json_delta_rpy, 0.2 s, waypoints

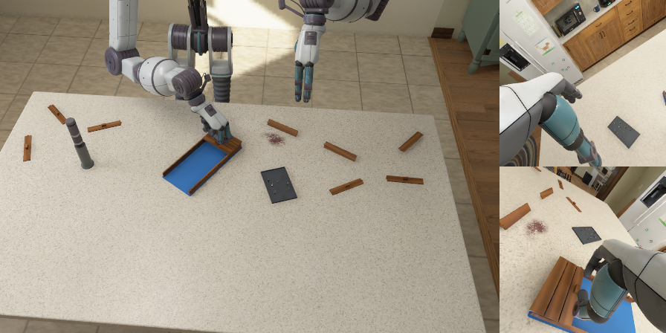R 438 129 64, 3 -2 -100, 60 80 0, 17, tips 24 32 133, 26 85 135, 8 54 93. L 520 417 440, 0 -1 -100, -100 0 0, 119, tips 21 14 152, 30 -130 154, 6 -130 154. Base. Camera 1633 339 1376, -63 -4 -77, -8 100 1

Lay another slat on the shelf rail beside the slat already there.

{"right": {"position": {"x": 0.0, "y": -4.0, "z": 16.0}, "rotation": {"roll": 0.0, "pitch": 0.0, "yaw": 0.5}, "thumb": {"thumb_x": 0.2, "thumb_y": -0.4, "thumb_z": 0.0}, "index": {"index_x": 0.0, "index_y": -0.1, "index_z": 0.1}, "middle": {"middle_x": 0.0, "middle_y": 0.0, "middle_z": 0.1}}, "left": {"position": {"x": 0.2, "y": -0.2, "z": 0.1}}}
